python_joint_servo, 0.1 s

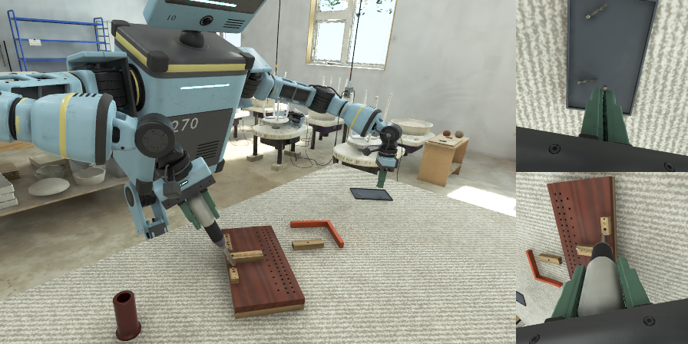R joints 119 66 -107 127 -92 55 85, 418 -211 958, 17 39 -91, -38 -82 -42, 35. L joints 78 69 -74 60 -90 72 -155, 459 621 808, 0 -5 -100, -58 81 -4, 2. Torso joints 451. Base. Camera 907 -564 1303, -64 67 -37, 71 70 4
right.servo_j([2.074, 1.145, -1.867, 2.225, -1.597, 0.966, 1.491])
right.gripper.move(0.035)
left.servo_j([1.362, 1.199, -1.286, 1.052, -1.574, 1.251, -2.709])
left.gripper.move(0.002)
torso.move(0.451)
base.move(0.000, 0.000, 0.000)

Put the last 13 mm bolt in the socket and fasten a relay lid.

right.servo_j([2.072, 1.146, -1.868, 2.225, -1.597, 0.964, 1.490])
right.gripper.move(0.001)
left.servo_j([1.400, 1.258, -1.311, 1.198, -1.474, 1.292, -2.572])
left.gripper.move(0.000)
